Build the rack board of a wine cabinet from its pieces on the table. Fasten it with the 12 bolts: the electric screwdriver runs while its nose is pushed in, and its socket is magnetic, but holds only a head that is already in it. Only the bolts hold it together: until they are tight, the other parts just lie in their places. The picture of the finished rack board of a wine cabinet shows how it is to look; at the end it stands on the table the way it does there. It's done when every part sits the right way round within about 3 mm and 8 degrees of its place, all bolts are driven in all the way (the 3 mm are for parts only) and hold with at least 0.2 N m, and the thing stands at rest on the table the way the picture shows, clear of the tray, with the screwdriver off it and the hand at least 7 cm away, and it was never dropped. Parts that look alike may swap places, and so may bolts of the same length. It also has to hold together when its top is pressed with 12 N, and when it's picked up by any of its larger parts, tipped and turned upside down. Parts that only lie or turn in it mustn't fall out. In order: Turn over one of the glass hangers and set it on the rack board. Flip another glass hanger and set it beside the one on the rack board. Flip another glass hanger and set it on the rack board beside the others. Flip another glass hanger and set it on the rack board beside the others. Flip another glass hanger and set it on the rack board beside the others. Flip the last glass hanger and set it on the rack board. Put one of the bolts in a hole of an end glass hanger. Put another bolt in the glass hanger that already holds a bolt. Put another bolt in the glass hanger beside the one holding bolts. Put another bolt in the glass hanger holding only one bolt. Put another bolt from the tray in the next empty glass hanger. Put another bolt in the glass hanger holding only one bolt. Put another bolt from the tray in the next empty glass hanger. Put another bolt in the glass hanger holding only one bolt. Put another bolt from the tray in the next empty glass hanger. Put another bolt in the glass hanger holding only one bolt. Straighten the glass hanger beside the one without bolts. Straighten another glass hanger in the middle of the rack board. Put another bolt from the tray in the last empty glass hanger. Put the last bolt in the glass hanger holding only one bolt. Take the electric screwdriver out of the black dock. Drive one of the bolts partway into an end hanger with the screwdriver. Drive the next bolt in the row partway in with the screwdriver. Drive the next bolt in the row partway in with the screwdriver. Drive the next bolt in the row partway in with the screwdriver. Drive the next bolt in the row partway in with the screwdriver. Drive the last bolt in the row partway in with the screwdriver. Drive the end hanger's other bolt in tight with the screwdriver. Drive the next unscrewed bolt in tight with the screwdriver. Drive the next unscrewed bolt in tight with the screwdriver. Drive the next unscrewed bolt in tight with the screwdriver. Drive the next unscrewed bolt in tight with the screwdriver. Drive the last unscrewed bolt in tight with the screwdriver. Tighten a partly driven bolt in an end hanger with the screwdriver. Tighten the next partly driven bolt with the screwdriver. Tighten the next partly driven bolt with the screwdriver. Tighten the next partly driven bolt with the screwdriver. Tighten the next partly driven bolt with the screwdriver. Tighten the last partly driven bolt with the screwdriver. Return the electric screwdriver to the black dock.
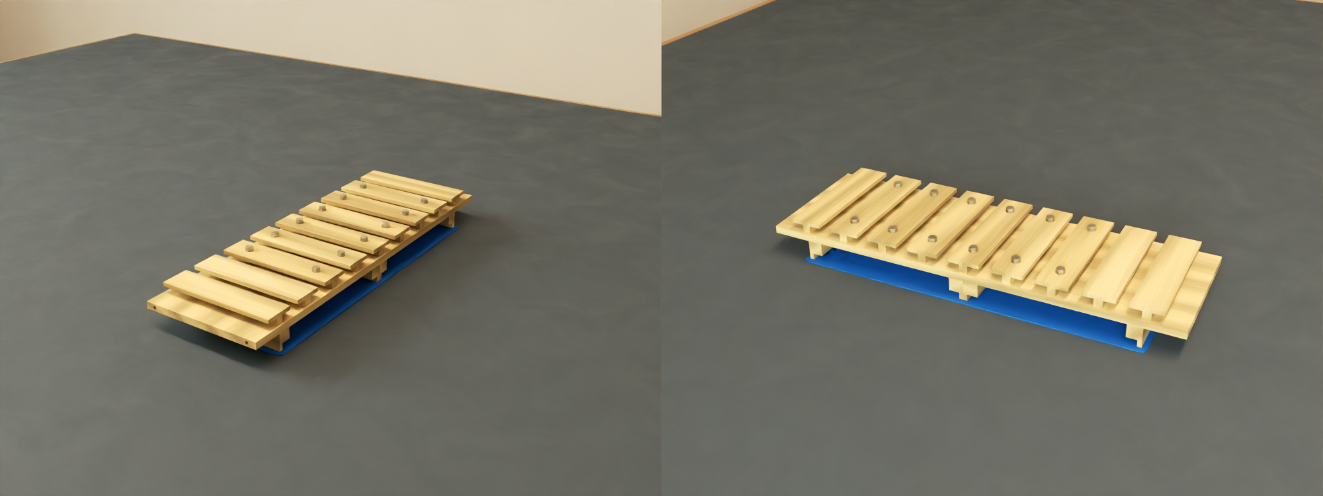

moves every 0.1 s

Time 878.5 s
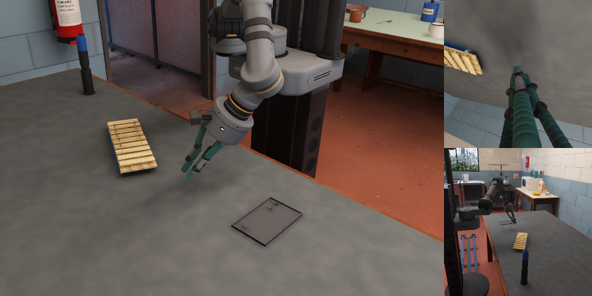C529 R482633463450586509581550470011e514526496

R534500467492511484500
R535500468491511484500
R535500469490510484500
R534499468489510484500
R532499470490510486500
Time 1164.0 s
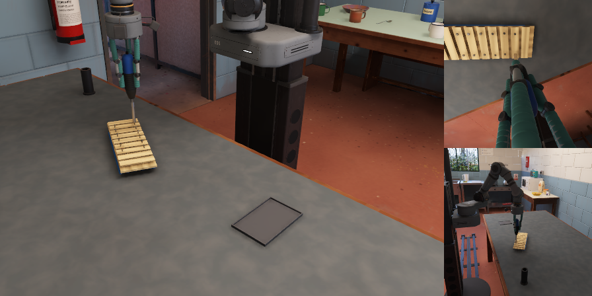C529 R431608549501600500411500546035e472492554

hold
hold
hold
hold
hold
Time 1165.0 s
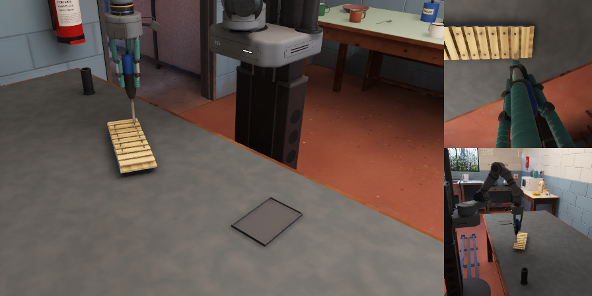C529 R431608549501600500411500546035e472492554

hold
hold
hold
hold
hold
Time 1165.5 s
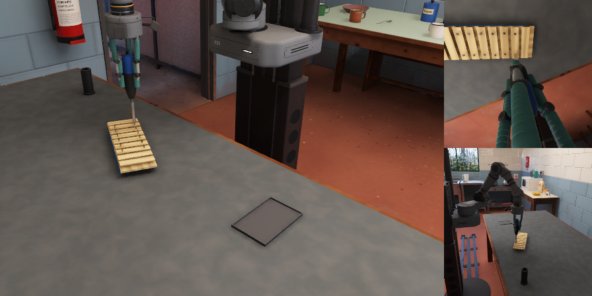C529 R431608549501600500411500546035e472492554

hold
hold
hold
hold
hold
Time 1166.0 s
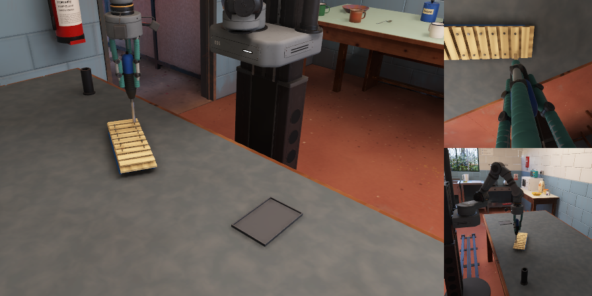C529 R431608549501600500411500546035e472492554

hold
hold
hold
hold
hold
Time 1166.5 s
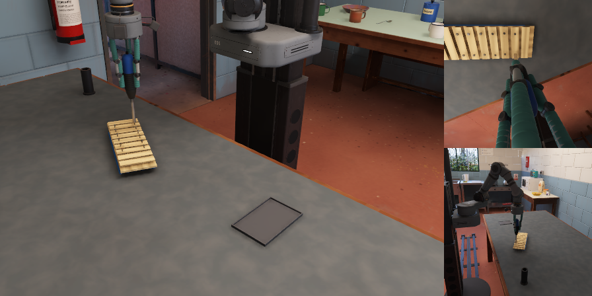C529 R431608549501600500411500546035e472492554

hold
hold
hold
hold
hold
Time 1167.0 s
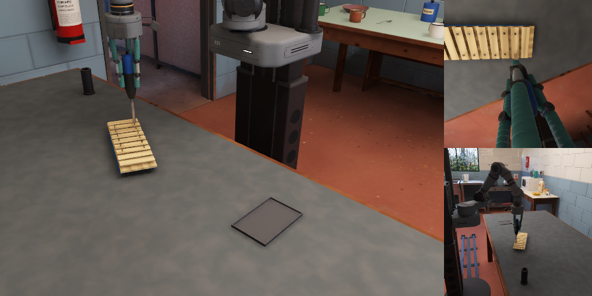C529 R431608549501600500411500546035e472492554

hold
R501500500
R501501500
R500501500
hold
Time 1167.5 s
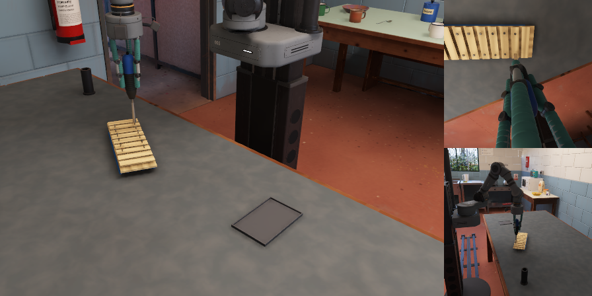C529 R431608549500600500411500546035e472492554

hold
hold
hold
hold
hold
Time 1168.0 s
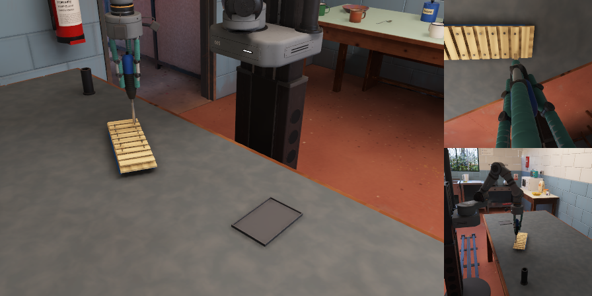C529 R431609549501600500411501546035e471493554

hold
hold
hold
hold
hold
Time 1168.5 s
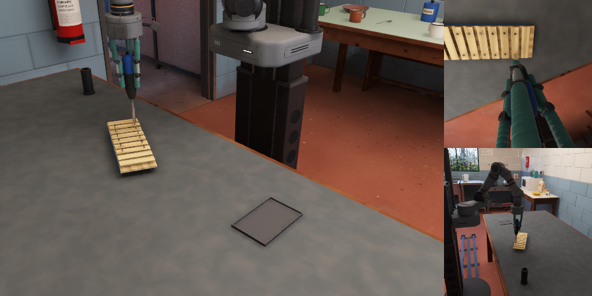C529 R431609549501600500411501546035e471493554

hold
hold
hold
hold
hold
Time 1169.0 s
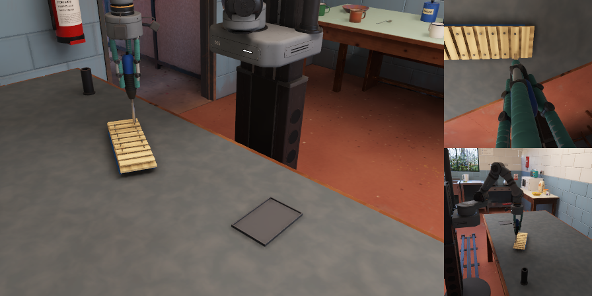C529 R431609549501600500411501546035e471493554

hold
hold
hold
hold
hold
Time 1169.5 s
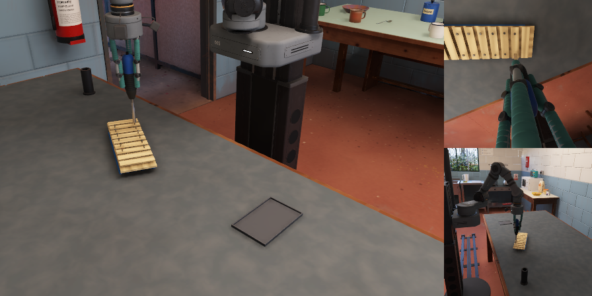C529 R431609549501600500411501546035e471493554

hold
hold
hold
hold
hold
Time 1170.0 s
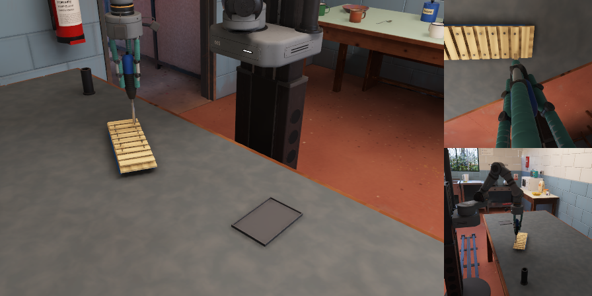C529 R431609549501600500411501546035e471493554

hold
hold
hold
hold
hold
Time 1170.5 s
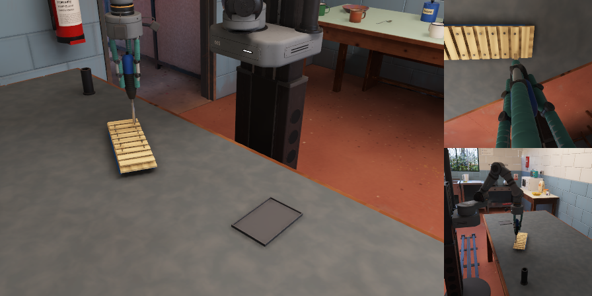C529 R431609549501600500411501546035e471493554

hold
hold
hold
hold
hold
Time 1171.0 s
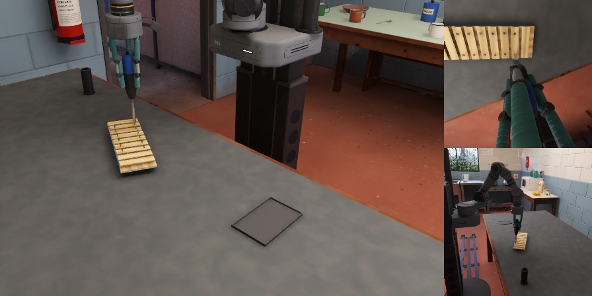C529 R431609549501600500411501546035e471493554

hold
hold
hold
hold
hold
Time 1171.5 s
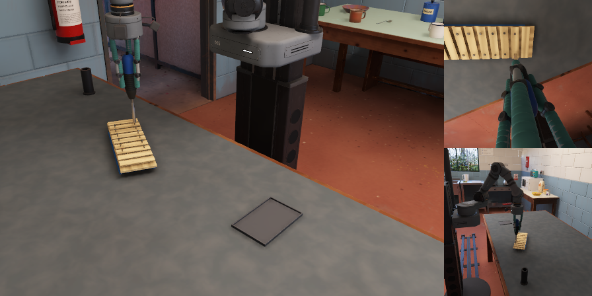C529 R431609549501600500411501546035e471493554

hold
hold
hold
hold
hold
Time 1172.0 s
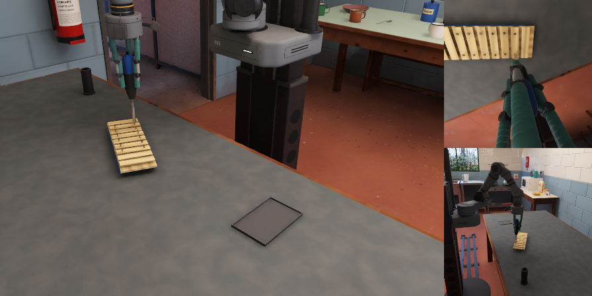C529 R431609549501600500411501546035e471493554

R500499500
hold
hold
hold
hold
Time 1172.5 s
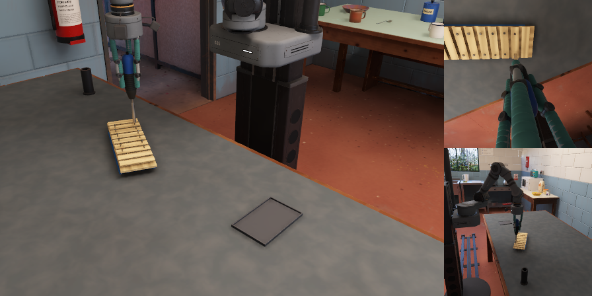C529 R431608549501600500411500546035e472492554

hold
hold
hold
hold
hold
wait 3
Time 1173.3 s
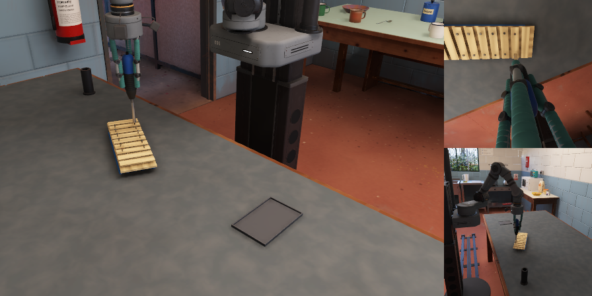C529 R431608549501600500411500546035e472492554

hold
hold
hold
hold
hold
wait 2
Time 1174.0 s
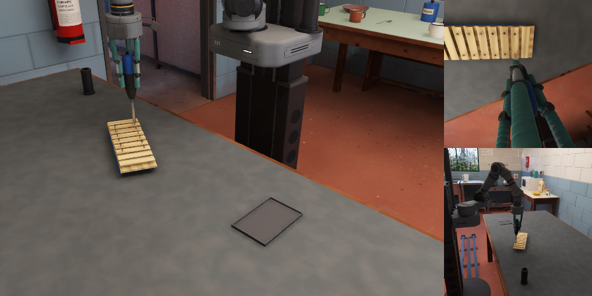C529 R431608549501600500411500546035e472492554

hold
hold
hold
hold
hold
hold
